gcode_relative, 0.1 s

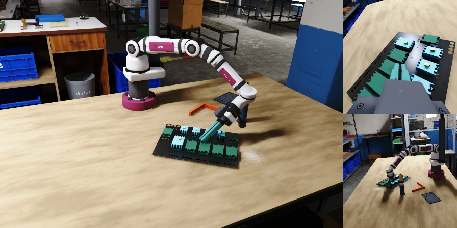R 451 116 33, 4 -77 -63, -95 16 -25, 6. Camera 1222 -380 621, -80 37 -47, 41 91 2

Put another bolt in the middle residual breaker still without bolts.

G91 G1 X0.0 Y0.0 Z0.0 A0.0 B0.0 C-0.2 S0.1
